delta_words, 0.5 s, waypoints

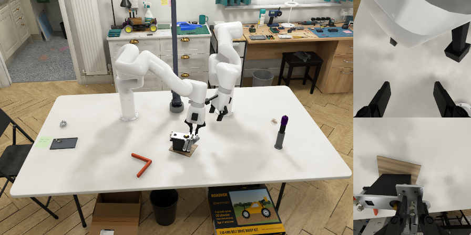R 82 1045 1354, -13 97 -23, 96 6 -26, 19. L 209 982 1418, -27 96 -11, -40 0 92, 80. Camera 1938, -1 58 82, 100 2 0

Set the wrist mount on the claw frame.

R up 20 tipaway 0 L right 0
